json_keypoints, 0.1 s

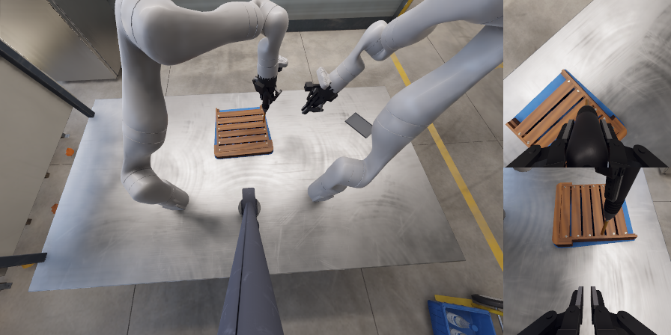R 402 -283 192, 0 43 -90, 100 0 0, 10. L 455 -104 213, 8 -6 -99, -65 -76 0, 36. Camera -104 -3 800, 36 -2 -93, -6 -100 0
{"right": {"points": [401.4, -334.1, 300.2, 386.8, -282.9, 191.6, 416.8, -283.0, 191.7]}, "left": {"points": [445.2, -96.4, 332.4, 436.7, -125.2, 213.0, 473.0, -82.8, 213.2]}}

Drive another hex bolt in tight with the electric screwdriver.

{"right": {"points": [401.4, -334.1, 300.2, 387.1, -282.9, 191.6, 416.6, -283.0, 191.7]}, "left": {"points": [444.1, -95.7, 326.4, 439.7, -120.4, 207.1, 468.0, -87.4, 207.1]}}
